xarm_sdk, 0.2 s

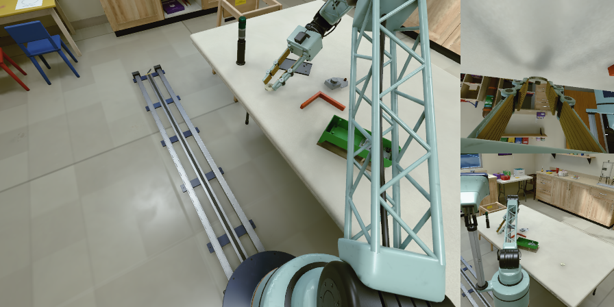R 834 64 54, -57 62 -53, -76 -64 6, 45. Base. Head 2 57. Camera 50 213 664, 55 2 -84, 4 -100 0
arm.set_servo_cartesian([833.9, 63.9, 53.5, 173.2, 57.5, -55.7])
arm.set_gripper_position(219)
base.move(0.0, 0.0, 0.0)
head.move(2.5, 56.6)

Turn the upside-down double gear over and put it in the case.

arm.set_servo_cartesian([836.0, 55.9, 57.9, 165.0, 45.5, -68.6])
arm.set_gripper_position(207)
base.move(0.0, -0.1, 0.0)
